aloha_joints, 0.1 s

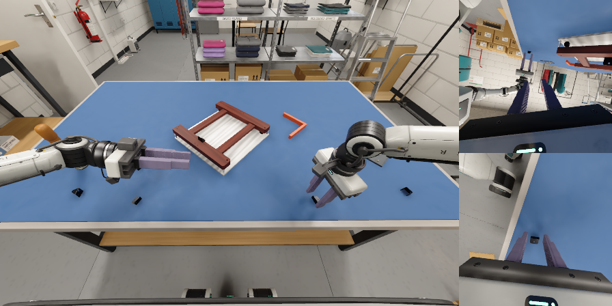R joints 103 59 -124 116 -95 67 -47, 392 -280 34, 0 0 -100, 97 23 0, 42. L joints 74 67 -99 101 -7 48 -89, 432 119 176, 7 -98 -20, 93 13 -34, 34. Torso joints 321. Base. Camera 148 0 527, 66 0 -75, -1 -100 0
[1.289, 1.178, -1.725, 1.768, -0.130, 0.845, -1.546, 0.27, 1.791, 1.026, -2.158, 2.030, -1.652, 1.167, -0.815, 0.33, 0.321, 0.000, 0.000, 0.000]

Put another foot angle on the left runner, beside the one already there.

[1.289, 1.178, -1.725, 1.769, -0.130, 0.845, -1.547, 0.27, 1.756, 1.016, -2.166, 2.016, -1.681, 1.138, -0.807, 0.33, 0.321, 0.000, 0.000, 0.000]
